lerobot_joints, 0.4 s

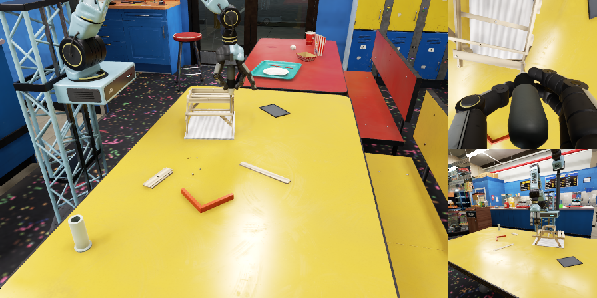R joints 11 26 22 112 -12 42 4, 655 73 244, 2 3 -100, 97 24 3, 25, tips 0 -22 175, 30 18 178, 0 26 178, -30 95 177. Torso joints 511. Base. Camera 825 -1326 729, -12 86 -49, 99 14 -1
{"j1.pos": 11.5, "j2.pos": 25.9, "j3.pos": 21.9, "j4.pos": 112.5, "j5.pos": -12.1, "j6.pos": 42.4, "j7.pos": 3.6, "grip.pos": 16, "thumb_x.pos": 0.0, "thumb_y.pos": -22.2, "thumb_z.pos": 175.1, "index_x.pos": 30.3, "index_y.pos": 17.6, "index_z.pos": 177.7, "middle_x.pos": 0.0, "middle_y.pos": 25.7, "middle_z.pos": 177.7, "ring_x.pos": -30.3, "ring_y.pos": 94.7, "ring_z.pos": 176.5, "t1.pos": 510.7, "forward.pos": 0.0, "left.pos": 0.0, "turn_left.pos": 0.0}

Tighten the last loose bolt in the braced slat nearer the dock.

{"j1.pos": 7.5, "j2.pos": 24.7, "j3.pos": 17.3, "j4.pos": 113.2, "j5.pos": -9.7, "j6.pos": 41.7, "j7.pos": 19.1, "grip.pos": 6, "thumb_x.pos": 0.0, "thumb_y.pos": -0.1, "thumb_z.pos": 166.0, "index_x.pos": 30.3, "index_y.pos": -2.5, "index_z.pos": 168.9, "middle_x.pos": 0.0, "middle_y.pos": 5.0, "middle_z.pos": 170.7, "ring_x.pos": -30.3, "ring_y.pos": 94.4, "ring_z.pos": 176.7, "t1.pos": 510.8, "forward.pos": 0.0, "left.pos": 0.1, "turn_left.pos": 0.0}
